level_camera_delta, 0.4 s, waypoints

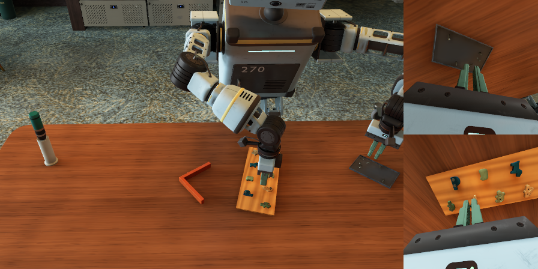R 203 835 798, 0 100 0, 24 0 97, 6. L 610 827 916, -6 100 7, -82 -9 56, 12. Base. Camera 893, 0 63 78, 100 0 0

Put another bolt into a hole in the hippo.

R499498500500500500494 L544524504502485487500 B500500500
